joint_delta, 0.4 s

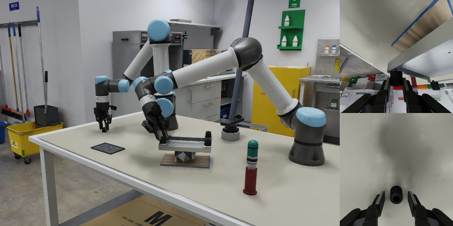R joints -55 3 140 142 90 -55, 376 -638 35, 0 1 -100, 0 100 1, 48. L joints 47 41 70 86 129 -53, 518 -51 131, 23 67 -71, -94 34 1, 25. Camera 1437 778 503, -74 -63 -22, -65 76 0

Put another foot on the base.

R498501502504500498460 L500501500500501501521
